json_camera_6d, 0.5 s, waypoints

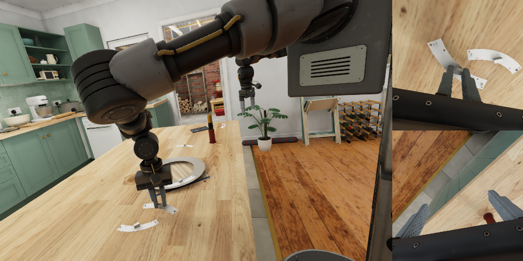R 312 -129 1132, 15 95 27, -66 30 -69, 110. L -120 243 633, 14 95 27, -98 17 -8, 17. Base. Camera 440, -15 -95 -28
{"right": {"position": [0.312, -0.129, 1.132], "rotation": [0.737, 0.077, -0.672, -0.659, 0.303, -0.688], "gripper": 0.110}, "left": {"position": [-0.120, 0.243, 0.633], "rotation": [0.119, 0.258, -0.959, -0.983, 0.169, -0.077], "gripper": 0.017}, "base": [0.000, 0.000, 0.000]}

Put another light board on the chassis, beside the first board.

{"right": {"position": [0.312, -0.129, 1.132], "rotation": [0.737, 0.077, -0.672, -0.659, 0.303, -0.688], "gripper": 0.110}, "left": {"position": [-0.068, 0.202, 0.736], "rotation": [-0.398, 0.312, -0.863, -0.907, 0.011, 0.422], "gripper": 0.000}, "base": [0.000, 0.000, -0.001]}
